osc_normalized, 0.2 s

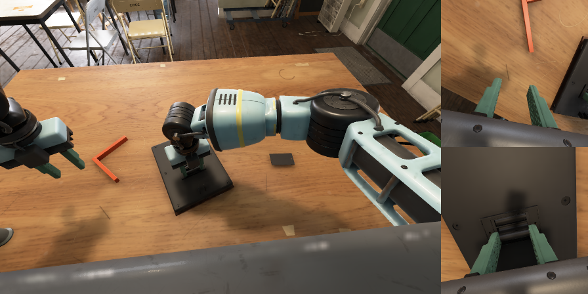R 476 49 43, 0 0 -100, 35 -94 0, 44. L 427 320 183, 0 0 -100, 36 -93 0, 40. Base. Head -6 54. Camera 179 -8 560, 58 -6 -81, -10 -99 0

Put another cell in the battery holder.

[-0.001, 0.002, 0.000, 0.000, 0.000, 0.000, -0.07, 0.000, 0.000, 0.000, 0.000, 0.000, 0.000, 0.26, 0.000, 0.000, 0.000, 0.000, 0.000]
